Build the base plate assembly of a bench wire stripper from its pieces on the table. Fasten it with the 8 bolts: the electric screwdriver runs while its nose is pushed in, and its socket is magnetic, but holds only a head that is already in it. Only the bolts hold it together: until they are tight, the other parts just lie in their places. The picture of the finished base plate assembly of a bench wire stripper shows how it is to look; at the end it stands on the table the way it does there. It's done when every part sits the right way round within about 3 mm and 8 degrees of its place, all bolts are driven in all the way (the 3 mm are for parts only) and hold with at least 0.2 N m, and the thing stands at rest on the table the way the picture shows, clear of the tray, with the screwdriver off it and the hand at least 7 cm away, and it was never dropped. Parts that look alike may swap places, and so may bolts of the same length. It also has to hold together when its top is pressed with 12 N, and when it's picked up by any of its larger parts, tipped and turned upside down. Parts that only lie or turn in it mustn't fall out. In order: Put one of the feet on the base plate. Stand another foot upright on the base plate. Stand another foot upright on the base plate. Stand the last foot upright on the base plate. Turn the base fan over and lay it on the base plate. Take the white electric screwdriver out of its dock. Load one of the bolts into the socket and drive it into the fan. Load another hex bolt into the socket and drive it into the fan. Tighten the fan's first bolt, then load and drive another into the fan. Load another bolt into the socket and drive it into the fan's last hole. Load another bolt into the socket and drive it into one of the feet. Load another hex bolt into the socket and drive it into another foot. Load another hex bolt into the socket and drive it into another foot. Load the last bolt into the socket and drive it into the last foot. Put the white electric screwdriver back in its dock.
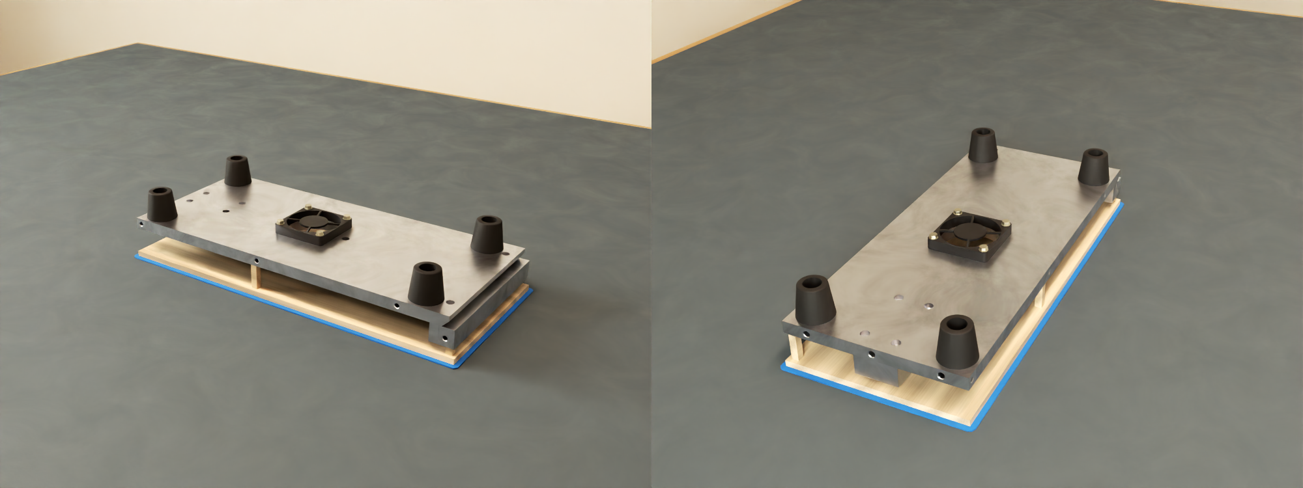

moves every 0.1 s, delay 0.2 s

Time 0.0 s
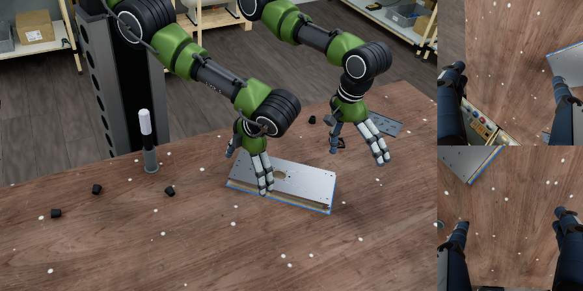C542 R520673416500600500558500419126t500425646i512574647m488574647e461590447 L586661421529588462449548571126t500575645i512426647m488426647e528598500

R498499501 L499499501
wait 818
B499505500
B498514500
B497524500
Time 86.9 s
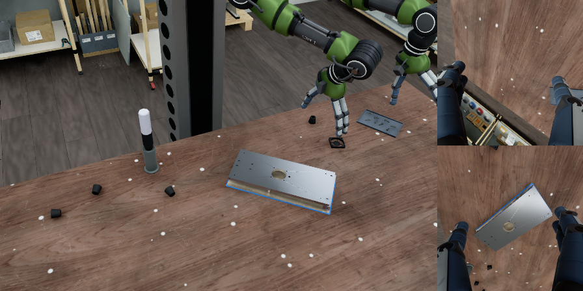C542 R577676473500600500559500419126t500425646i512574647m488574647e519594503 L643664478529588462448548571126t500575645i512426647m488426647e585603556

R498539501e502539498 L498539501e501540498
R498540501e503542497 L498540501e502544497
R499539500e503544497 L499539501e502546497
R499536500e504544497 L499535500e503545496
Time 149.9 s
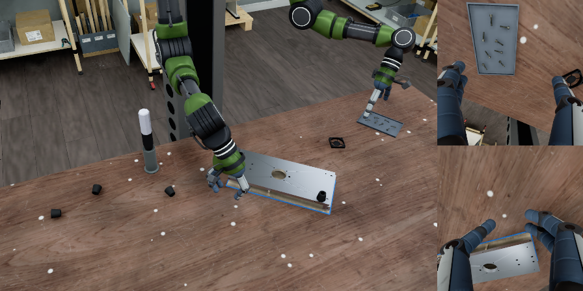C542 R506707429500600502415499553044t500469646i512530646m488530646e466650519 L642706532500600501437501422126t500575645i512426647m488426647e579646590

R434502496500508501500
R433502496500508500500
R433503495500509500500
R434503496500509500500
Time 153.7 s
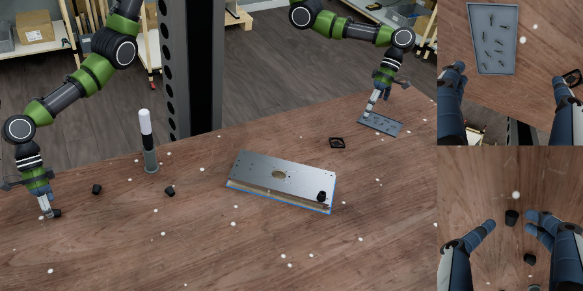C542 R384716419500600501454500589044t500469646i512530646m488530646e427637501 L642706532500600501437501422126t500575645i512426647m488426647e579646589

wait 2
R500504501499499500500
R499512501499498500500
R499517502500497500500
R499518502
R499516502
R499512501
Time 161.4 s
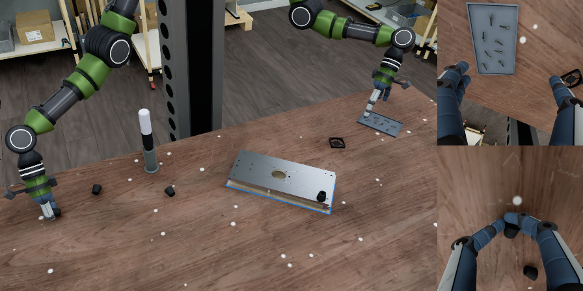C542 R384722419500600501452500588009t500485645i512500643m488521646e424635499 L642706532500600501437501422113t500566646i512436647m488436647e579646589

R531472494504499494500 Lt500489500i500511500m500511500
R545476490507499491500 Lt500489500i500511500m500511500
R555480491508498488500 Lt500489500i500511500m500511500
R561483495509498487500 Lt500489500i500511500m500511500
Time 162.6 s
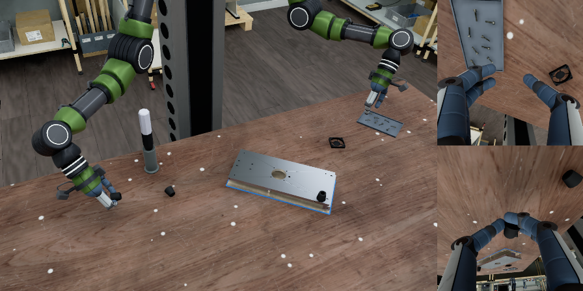C542 R433705419532591525448495585009t500485645i512500643m488520646e438640498 L635705526497600501437499423033t500524643i512474645m488474645e578646588

R567491511510498486500 L451486457500502509500i500489503m500489503
R566490512510498486500 L450486456500502509500
R564491513510499486500 L450487455500503508500
R563492514509499486500t500506498 L448488456499503508500
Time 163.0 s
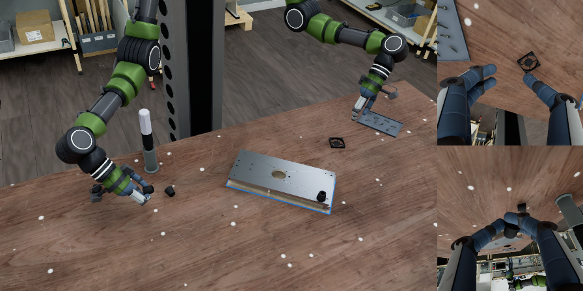C542 R458702423546580538444493583009t500485645i512500643m488520646e446641498 L617700509487599502435493424042t500530645i512471647m488471647e574646582

R563493514509499486500 L448487457499503508500
R563494514510499486500 L448486458499502509500
R564495514510498485500 L450485458500502509500
R565496514510498485500 L450486458500502509500
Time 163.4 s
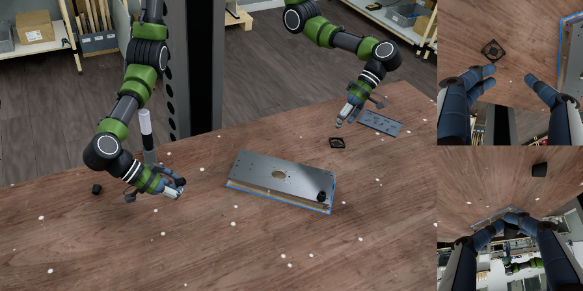C542 R479700427557567547442493581009t500484645i512500643m488520646e451643499 L600696494478597502433487427043t500531646i512471647m488471647e572644575

R565496515510499486500 L450486459500502508500
R565495517510499486500 L450486460500502508500
R565496520510499486500 L449485460500502508500
R565497521509499486500 L448485460500502508500
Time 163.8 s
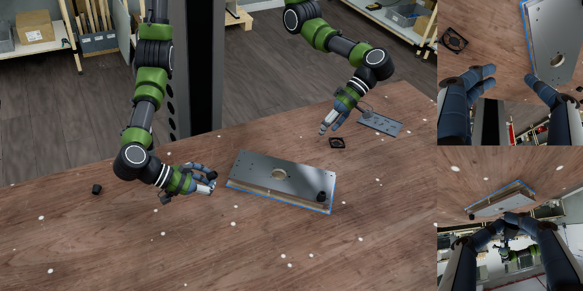C542 R501698433566551556439492579009t500484645i512500643m488520646e457642498 L583691479469595504433481428043t500531646i512471647m488471647e571641566

R564498523509499486500 L449485460499503508500
R563499525509499486500 L450484460499503508500
R561500528509499487500 L451484459499502508500
R557502530509499487500 L452486460500502508500
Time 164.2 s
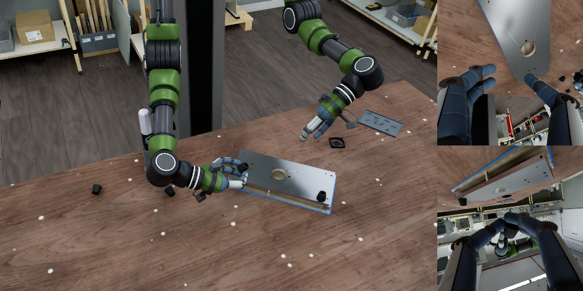C542 R523697440571533562436494577009t500484645i512500643m488520646e463642498 L566687465460592505433475430043t500531646i512471647m488471647e568635555

R548504529508499489500 L458493468500501507500
R536504525506499491500 L467502479500501505500
R522502517504500495500 L480506490
R511500510
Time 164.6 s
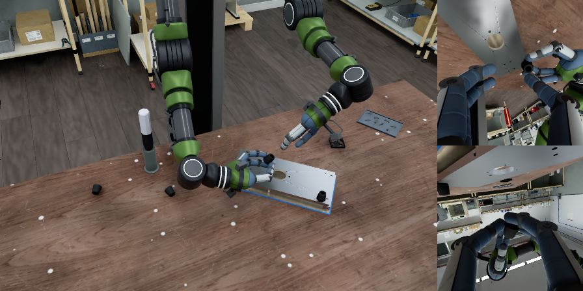C542 R540698449573517566434495575009t500484645i512500643m488520646e470641498 L551684453453588506434470432043t500531646i512471647m488471647e566626544

L497501501
L499500502
hold
hold
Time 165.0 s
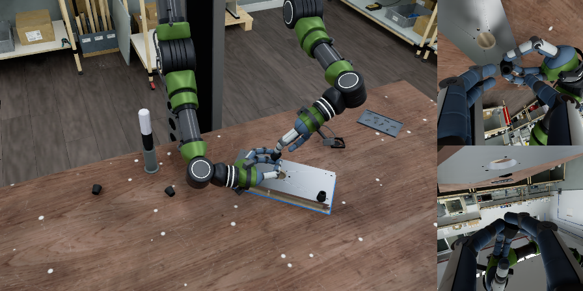C542 R543699452574514566434495575009t500484645i512500643m488520646e471642498 L549685451452588506434469432043t500531646i512471647m488471647e565625543

hold
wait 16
Rm500487495
hold
hold
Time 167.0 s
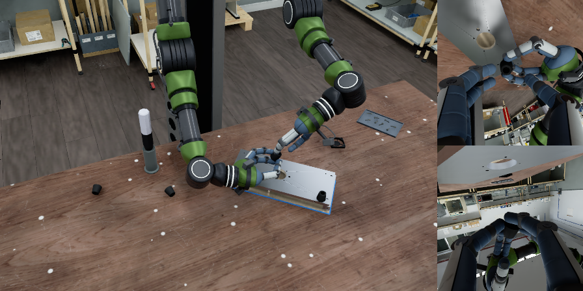C542 R543699452574515566434495575009t500484645i512500643m488520646e471642498 L549685451452588506434469432043t500531646i512471647m488471647e565625543

Rm500488496
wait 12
L499502502
L496508502502501499500
L494513503502502498500t500498500i500501500m500501500
L493515503502502498500t500494499i500505499m500505499
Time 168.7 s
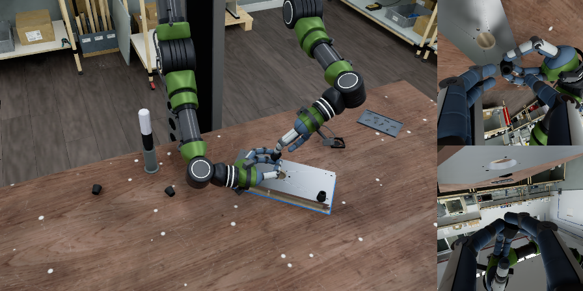C542 R543699452574515566434495575009t500484645i512500643m488520646e471642498 L549686451452588506434469432043t500531646i512471647m488471647e565625542

L493514503501501499500t500490497i500508498m500508498
L494511503t500487497i500510498m500510498
L495508503t500503501i500498501m500498501
hold
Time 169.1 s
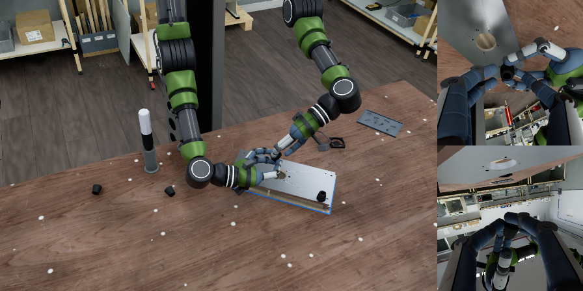C542 R543699451574514566434495575009t500484645i512500643m488520646e471642498 L546691452454588509432472432030t500523644i512476645m488476645e564622540

hold
hold
hold
hold
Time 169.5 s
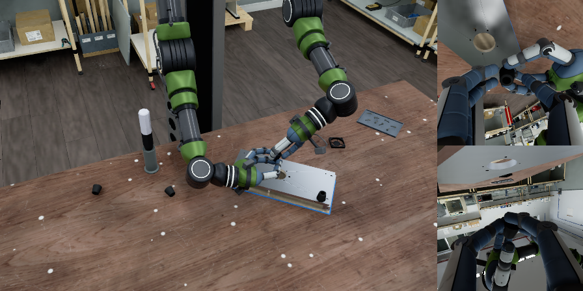C542 R543699452574515566434495575009t500484645i512500643m488520646e471642498 L545693452454588509432472432037t500528645i512473647m488473647e564622540

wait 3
Lt500498500i500503500m500503500
Lt500495500i500505500m500505500
Li500505500m500505500
Lt500495500i500505500m500505500
Lt500495500i500505500m500505500
Lt500495500i500505500m500505500
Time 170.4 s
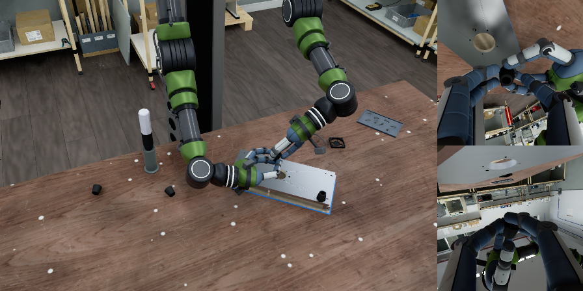C542 R543699452574515566434495575009t500484645i512500643m488520646e471642498 L545693452454588509432472432029t500523645i512478647m488478647e564622540

Lt500495500i500505500m500505500
Lt500495500i500505500m500500499
Lt500495500i500505500m500499500
Lt500495500i500500499
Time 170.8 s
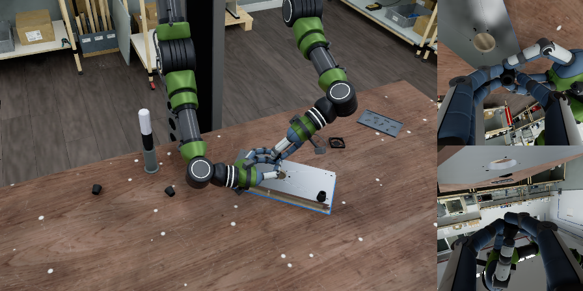C542 R542699451574515566434495575009t500484645i512500643m488520646e471642498 L545693452454588509432472432018t500517645i512483647m488481647e564622540

Lt500499500i500503499m500502500
Lt500496497i500507497m500506498
Lt500492496i500511496m500510497
Lt500491496
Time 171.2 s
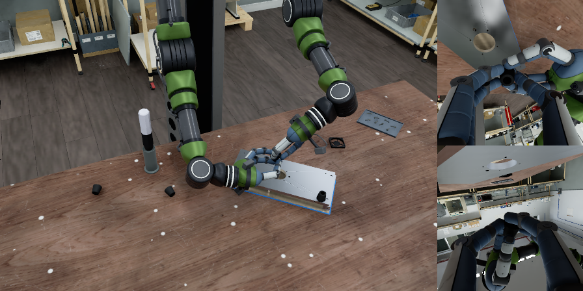C542 R543699452574514566434495575009t500484645i512500643m488520646e471642498 L545693452454588509432472432016t500515646i512483647m488480647e564622540

hold
hold
hold
hold
hold
hold
Li500509497
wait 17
Rt500504499m500493498
Rt500501500m500499500
Rt500499500i500501500m500501500
Rt500497500i500503500m500502500 Lm500508497
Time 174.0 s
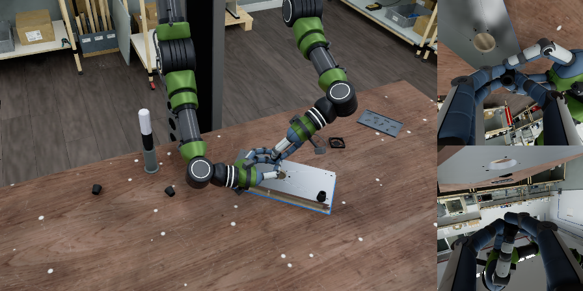C542 R542699451574514566434495575009t500484645i512500643m488520646e471642498 L545693452454588509432472432014t500514645i512484646m488482646e564622540

Rt500496500i500505501m500503500
Rt500494500i500511501m500506500
Rt500486500i500526503m500515500
Ri500525502m500512500
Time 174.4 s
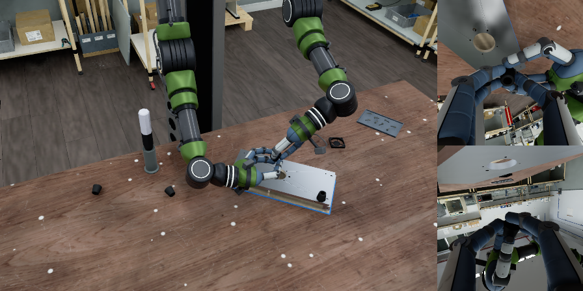C542 R543699452574514566434494575016t500480645i512503643m488523646e471642498 L545693452454588509432472432013t500514645i512485646m488482646e564622540

Ri500519502m500506500
Rm500499500
hold
Ri500502500
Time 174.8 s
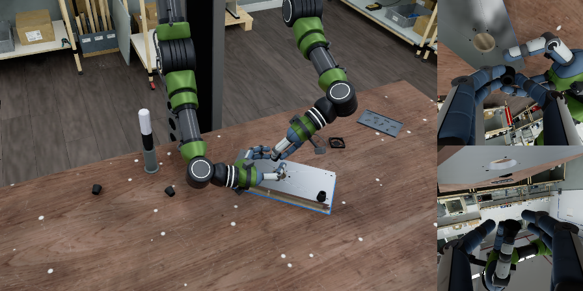C542 R543699452574515566434495575047t500468645i512529646m488534646e471642498 L545693452454588509432472432013t500514645i512485646m488482646e564622540

R497498499 L502495501
R490496492 L506487500
R482495486499500500500t500501500m500499500 L515483500500500498500
R474496482497499501500 L526491504499499493500
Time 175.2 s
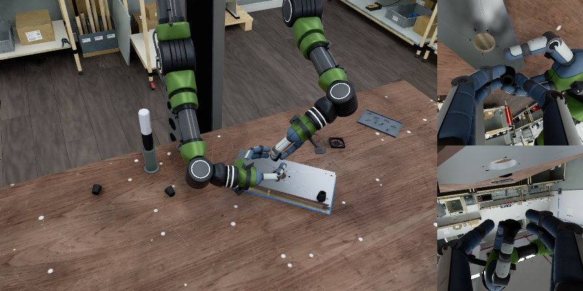C542 R542698451574515566434495575048t500467645i512531646m488532646e470641497 L546692452454588509432472432013t500514645i512485646m488482646e564622540

R465498482494498504500 L537504507498498488500
R454501482490496507500t500504500i500497500m500497500 L546516511497497483500
R445503483486495510500t500508498i500493499m500494499 L552521511496497481500
R439505485484494511500t500511498i500491499m500492499 L556523512496497479500
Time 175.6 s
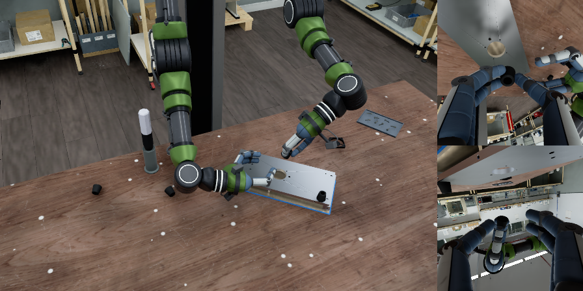C542 R531698444572521566433496574046t500468645i512531646m488531646e467639492 L557692453464593507431478431013t500514645i512485646m488482646e566626543

R436507487483493512500t500498500i500501500m500501500 L557524512496497478500
R435507489482493512500t500494502i500504501m500503501 L556524512497497478500
R435506490482493512500 L550524511497497481500
R435506492482493513500 L535524508498498486500
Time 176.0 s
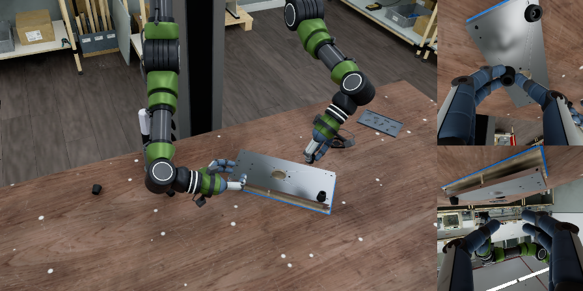C542 R510701438564542565428502570039t500472645i512528646m488528646e460639492 L576700456488599502430493429013t500514645i512485646m488482646e568630549

R435505494482493513500t500499500 L521522505
R435506497482493513500 L509515503
R435506500482493513500
R436506501482493513500
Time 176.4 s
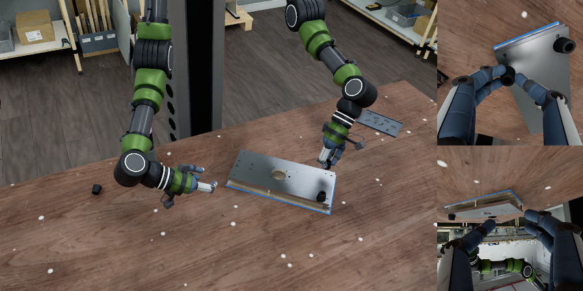C542 R488704435552563558423505563044t500469646i512530647m488529647e454641496 L586708458499600501430500428013t500514645i512485646m488482646e569630550

R436506504483493513500
R437505505483493512500
R437505508483493512500
R436504510482493513500
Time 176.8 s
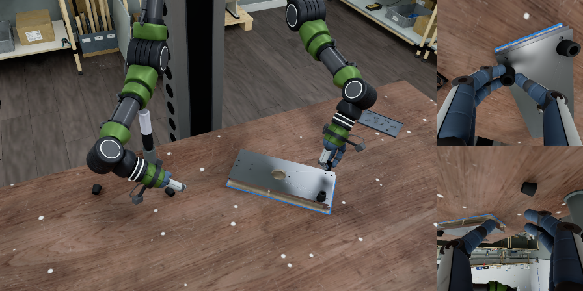C542 R465707435537581546417507556044t500469646i512530647m488529647e449644502 L586708458500600500430500428013t500514645i512485646m488482646e569630550

R436504512482493513500
R436505515482493513500
R436506517482493512500
R436507519483493512500
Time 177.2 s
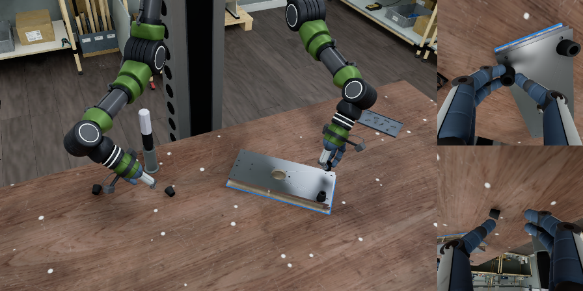C542 R443709437522593529412506548044t500469646i512530647m488529647e446647510 L586708458500600500430500428013t500514645i512485646m488482646e569630550

R437507520483494513500
R438507522483494513500
R445509521485494511500
R460513515489496508500
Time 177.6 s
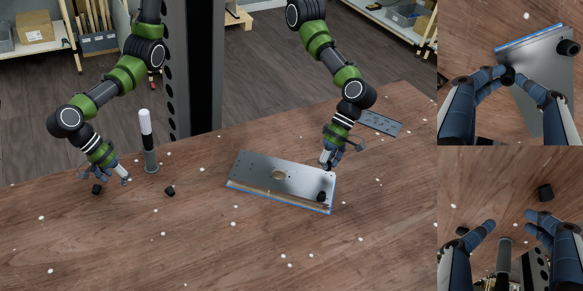C542 R424711442510599513409504541044t500469646i512530647m488529647e445649516 L586708458500600500430500428013t500514645i512485646m488482646e569630550

R477515509494497505500 Lm500508497
R490511504497499503500 L500499501
hold
R499501502
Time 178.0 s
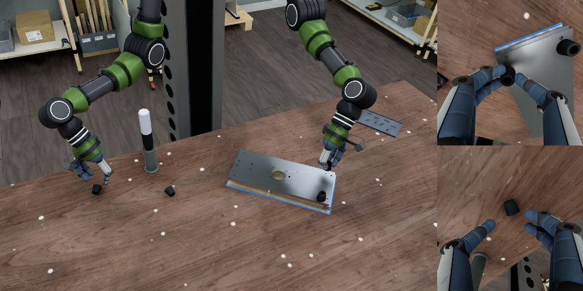C542 R411716446501600501407501537044t500469646i512530647m488529647e444650522 L586708458500600500430500428013t500514645i512485646m488483646e569630549

Li500508498
hold
R500499501
Li500508497
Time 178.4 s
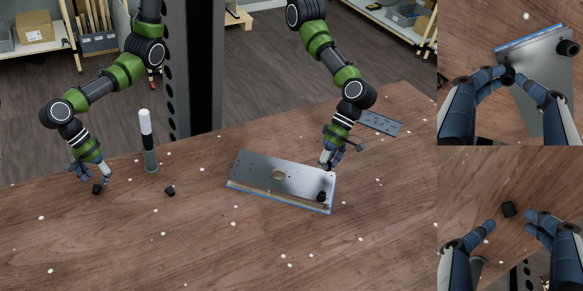C542 R410717446500600500407500537044t500469646i512530647m488529647e444650522 L586708458500600500430500428013t500514645i512485647m488483646e569630549

hold
hold
hold
hold
hold
hold
Lt500492497
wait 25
L500501501499500499500
L500507501498500499500
L501512501497500499500
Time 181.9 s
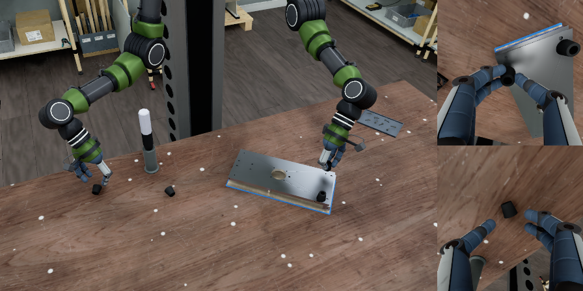C542 R410717446500600500407500537044t500469646i512530647m488529647e444650522 L586708458500600500430500428013t500514645i512485647m488483646e569630550

L501513502
L501510502498500500500
L501507501i500508497
L501505501
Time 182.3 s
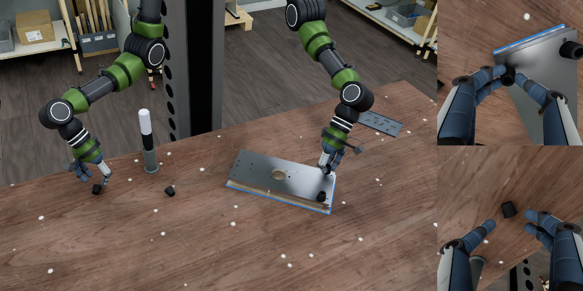C542 R410717446500600500407500537044t500469646i512530647m488529647e444650522 L586712458501600498430499428013t500514645i512485647m488483646e569630550

L501503501
L500502501
L500501502
hold
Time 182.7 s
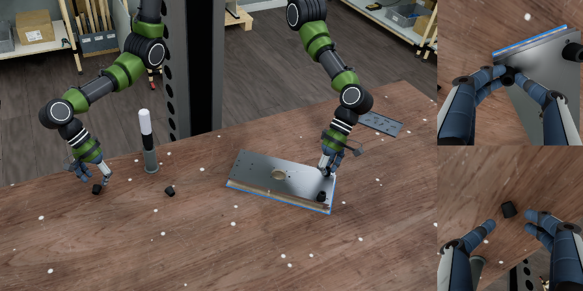C542 R410717446500600500407500537044t500469646i512530647m488529647e444650522 L586714458501600497430499428013t500514645i512485647m488483646e570629549

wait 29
Lm500507498
hold
hold
hold
hold
hold
hold
hold
hold
hold
hold
hold
hold
hold
hold
hold
hold
hold
hold
hold
Li500509496
hold
hold
Li500508497
hold
hold
hold
